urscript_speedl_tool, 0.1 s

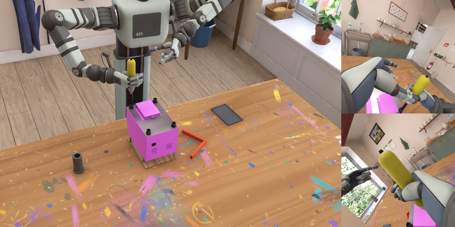R -59 873 1314, 94 -3 35, 35 -1 -94, 0, tips 12 48 96, 17 37 102, 4 32 100, -10 36 101. L -2 788 1332, -88 34 -33, -35 0 94, 61, tips 13 11 103, 12 -89 104, 5 -37 62, -8 -34 55. Base. Camera 1218, 4 63 78, 100 -7 0

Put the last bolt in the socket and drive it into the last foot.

speedl(in_tool([0.005, 0.007, -0.001, 0.00, 0.00, 0.00]), a=5) # right
rq_move(254) # right
set_thumb([0.000, 0.000, 0.000]) # right
set_index([0.000, 0.000, 0.000]) # right
set_middle([0.000, 0.000, 0.000]) # right
set_ring([0.000, 0.000, 0.000]) # right
speedl(in_tool([0.000, 0.000, 0.000, 0.00, 0.00, 0.00]), a=5) # left
rq_move(64) # left
set_thumb([0.000, 0.000, 0.000]) # left
set_index([0.000, 0.000, 0.000]) # left
set_middle([0.000, 0.000, 0.000]) # left
set_ring([0.000, 0.000, 0.000]) # left
set_base([0.000, 0.000, 0.00])
